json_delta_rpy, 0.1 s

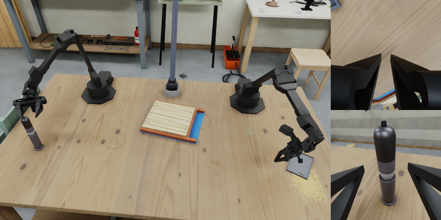R 473 -665 165, 91 33 -26, 34 -94 0, 60. L 542 523 69, -7 -51 -85, 67 -66 34, 13. Camera 1300 84 1005, -74 -7 -66, -10 100 0

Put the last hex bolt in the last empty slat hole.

{"left": {"position": {"x": 3.5, "y": 21.6, "z": -5.6}, "rotation": {"roll": 1.6, "pitch": 2.3, "yaw": 3.3}}}
